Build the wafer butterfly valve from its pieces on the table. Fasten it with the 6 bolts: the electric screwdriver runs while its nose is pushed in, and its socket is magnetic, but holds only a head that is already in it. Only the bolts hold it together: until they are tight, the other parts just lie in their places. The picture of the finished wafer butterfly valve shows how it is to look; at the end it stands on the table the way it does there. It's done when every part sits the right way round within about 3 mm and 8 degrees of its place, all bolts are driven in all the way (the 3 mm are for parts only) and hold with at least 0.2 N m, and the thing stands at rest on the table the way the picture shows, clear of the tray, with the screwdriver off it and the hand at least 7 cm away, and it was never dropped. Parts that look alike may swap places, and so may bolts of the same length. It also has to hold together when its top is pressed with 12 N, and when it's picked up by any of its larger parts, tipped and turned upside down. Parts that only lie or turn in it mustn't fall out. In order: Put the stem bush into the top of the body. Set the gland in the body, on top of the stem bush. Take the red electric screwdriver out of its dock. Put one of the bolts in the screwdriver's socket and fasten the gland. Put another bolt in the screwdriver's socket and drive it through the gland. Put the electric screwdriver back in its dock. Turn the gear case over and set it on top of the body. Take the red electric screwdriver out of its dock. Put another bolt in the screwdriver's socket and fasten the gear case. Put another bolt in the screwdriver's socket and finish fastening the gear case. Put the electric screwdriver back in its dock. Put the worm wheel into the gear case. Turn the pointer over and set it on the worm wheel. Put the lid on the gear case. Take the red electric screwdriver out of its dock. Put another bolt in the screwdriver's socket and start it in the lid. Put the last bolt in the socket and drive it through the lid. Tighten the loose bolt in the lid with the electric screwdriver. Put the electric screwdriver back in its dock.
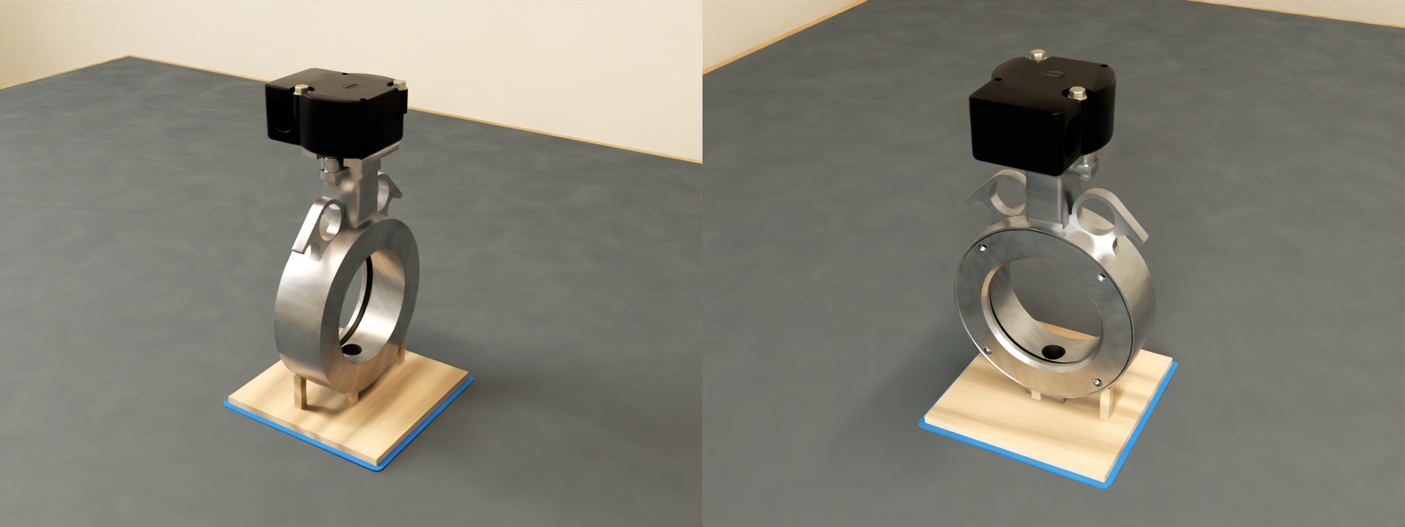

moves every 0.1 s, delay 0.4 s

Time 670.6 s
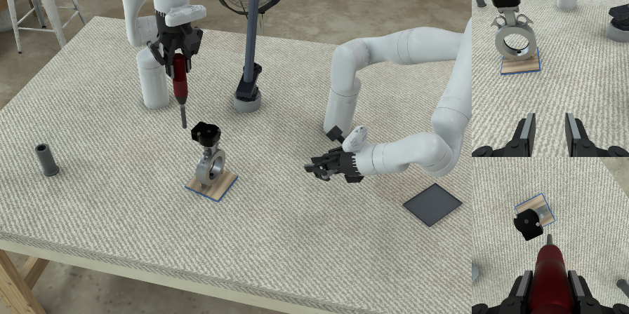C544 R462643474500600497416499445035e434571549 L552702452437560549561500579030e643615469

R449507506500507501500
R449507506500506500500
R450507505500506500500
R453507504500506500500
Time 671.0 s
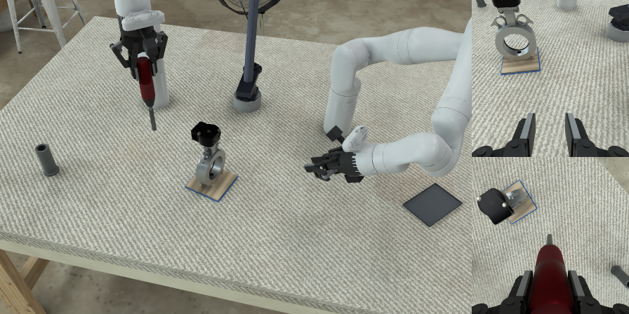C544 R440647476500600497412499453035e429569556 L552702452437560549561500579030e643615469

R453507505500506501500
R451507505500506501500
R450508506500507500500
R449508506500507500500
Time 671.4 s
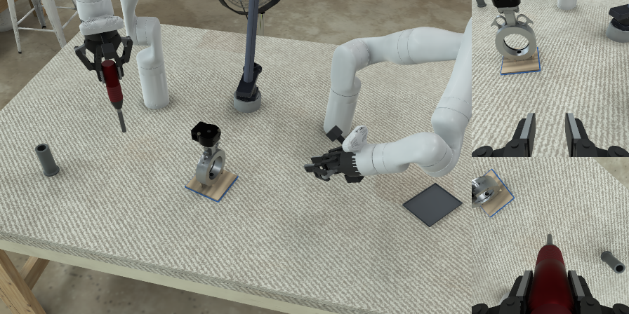C544 R419651479500600497408499461035e426569559 L552702452437560549561500579030e643615469

R449508506500506500500
R449508505500506501500
R448508506500507501500
R449508505500507500500
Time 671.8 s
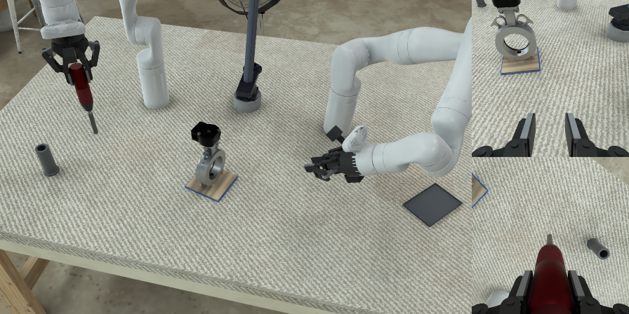C544 R397655481500600497404499471035e423569558 L552702452437560549561500579030e643615469

R450509506500506500500
R452509505500506501500
R461512505500505501500
R472514503500504500500
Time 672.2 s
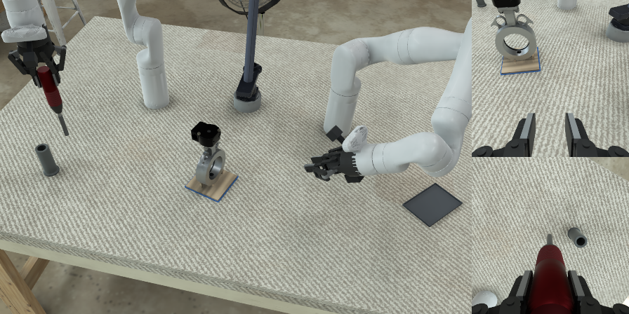C544 R375659484500600498402499480035e418571552 L552702452437560549561500579030e643615469

R485514502
R493513501
R499509501
R501503500
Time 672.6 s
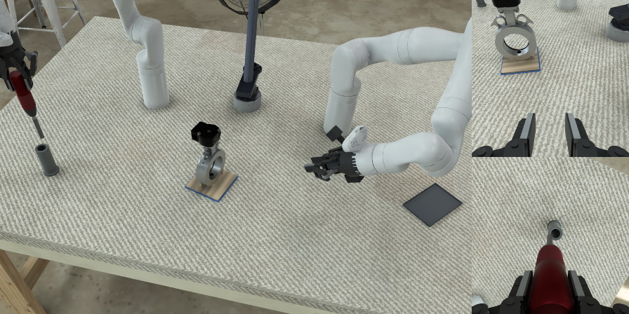C544 R359664485500600498401499487035e411573546 L552702452437560549561500579030e643615469

R501500500
hold
hold
hold
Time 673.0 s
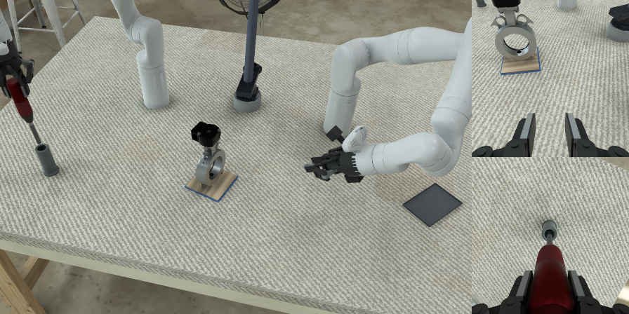C544 R357669486499600498401499488035e410574545 L552702452437560549561500579030e643615469

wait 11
R500500500
R500502500
R500508500
R500514500
R500521501
R499526500
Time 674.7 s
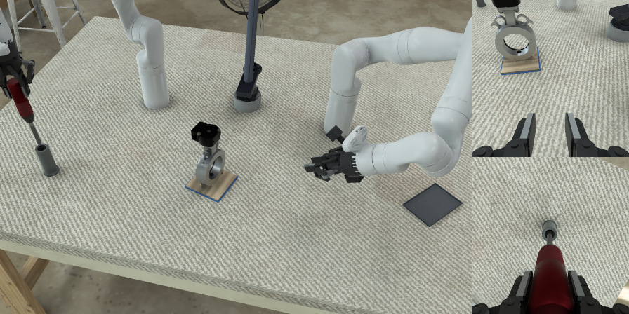C544 R357669486499600498401499488035e410574545 L552702452437560549561500579030e643615469

R500530501
R500531501
R500529501
R500528500
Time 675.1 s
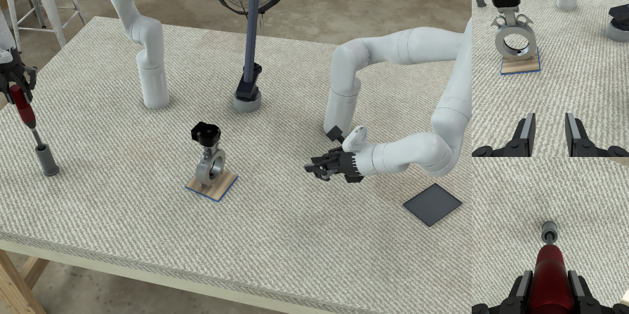C544 R357676486499600498401499488035e409575543 L552702452437560549561500579030e643615469

R500522500e498504491
R500515500
R500508500
R500505500
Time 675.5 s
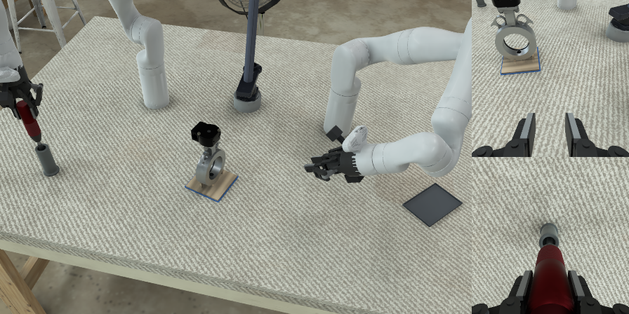C544 R357690486499600498401499488035e407577539 L552702452437560549561500579030e643615469

hold
hold
hold
hold
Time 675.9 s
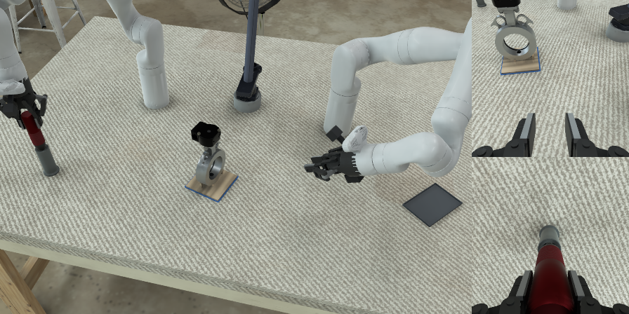C544 R357697486499600498401499487035e406578536 L552702452437560549561500579030e643615469

hold
R500500500500500500515
hold
hold
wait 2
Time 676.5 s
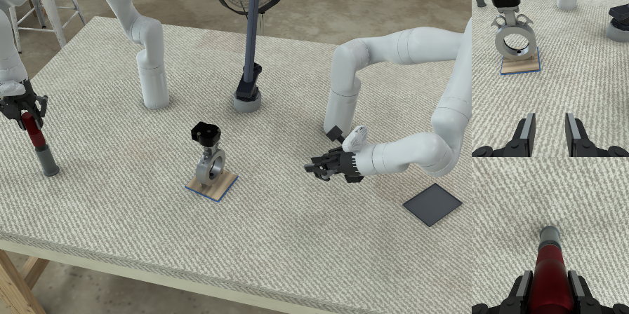C544 R357697486500600497401499488035e406578536 L552702452437560549561500579030e643615469

hold
hold
hold
hold
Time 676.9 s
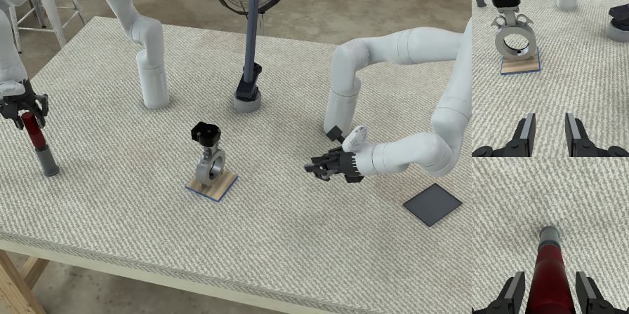C544 R357697486500600497401499488050e406578536 L552702452437560549561500579030e643615469

hold
R500499500
R500496500
R500489500
R500479499
R500473499
R500472500
R499474500500500500535
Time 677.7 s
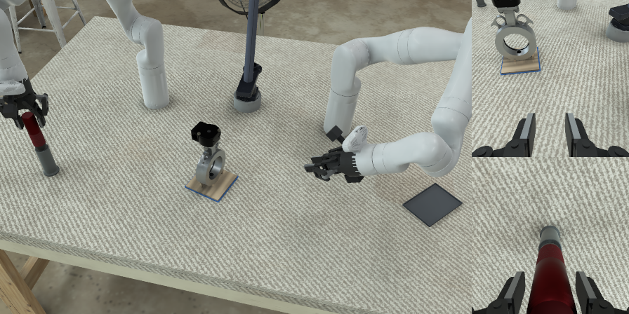C544 R357695486500600497401499488050e406577537 L552702452437560549561500579030e643615469

R500477500
R500482500
R500488499
R500495500
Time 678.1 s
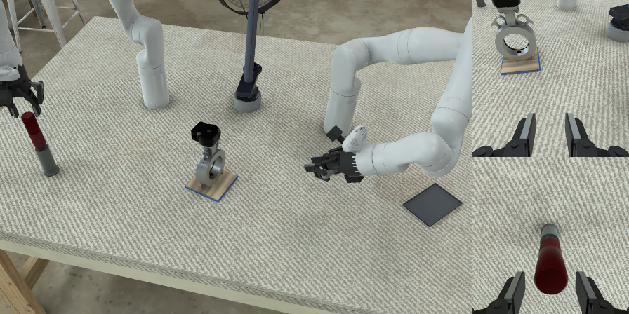C544 R357683486499600497401499488050e409575541 L552702452437560549561500579030e643615469

hold
hold
hold
hold
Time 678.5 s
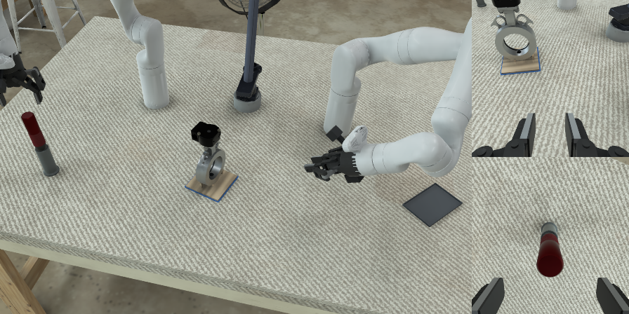C544 R357677486499600497401499488085e410575543 L552702452437560549561500579030e643615469

hold
hold
hold
hold
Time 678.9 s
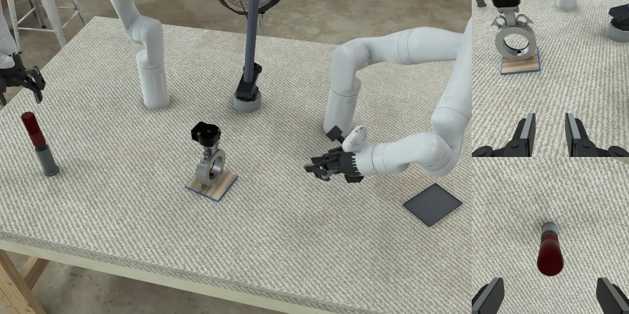C544 R357677486500600497401499488085e410575543 L552702452437560549561500579030e643615469

hold
hold
hold
hold
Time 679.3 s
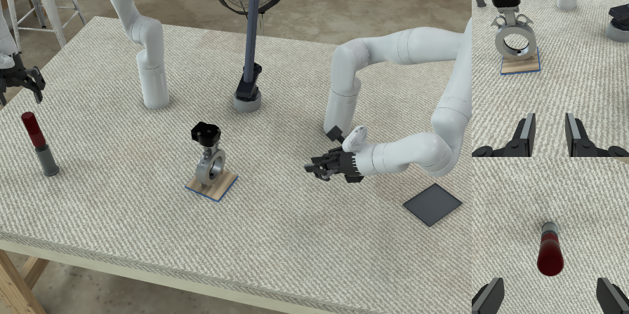C544 R357677486500600497401499488085e409575543 L552702452437560549561500579030e643615469

done
